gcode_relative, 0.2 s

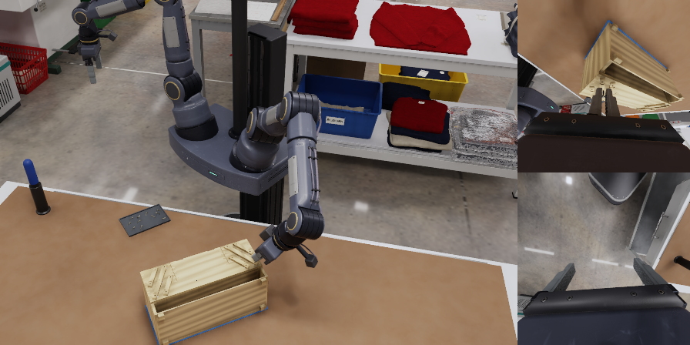R 235 -487 313, 0 0 -100, 70 71 0, 110. L 431 492 189, 8 -56 -82, 99 9 4, 6. Base. Camera 1134 1082 1186, -60 -51 -62, -66 75 2

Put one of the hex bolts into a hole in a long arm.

T1 G91 G1 X0.0 Y0.0 Z0.0 A0.0 B0.0 C0.0 S110.0
T2 G91 G1 X-0.1 Y2.0 Z-5.2 A-0.2 B0.0 C0.1 S0.4
